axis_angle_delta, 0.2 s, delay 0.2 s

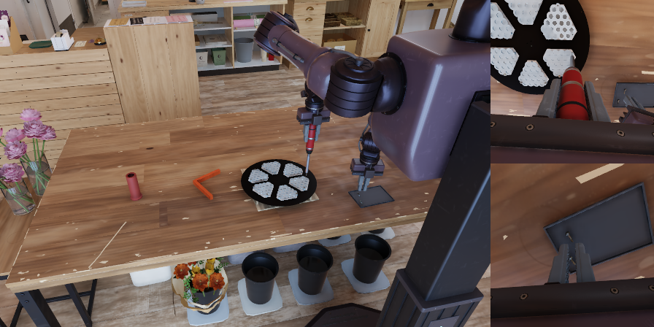R 391 -75 811, 0 0 -100, -26 -97 0, 8. L 512 109 986, 0 0 -100, 0 -100 0, 29. Base. Camera -520 563 1644, 80 -16 -58, -20 -98 -1

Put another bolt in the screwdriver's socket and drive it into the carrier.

right position: -0.3 0.1 0.5; rotation: 0.00 0.00 1.00 18.9; gripper: 0.9
left position: 0.0 0.0 0.1; gripper: 0.0
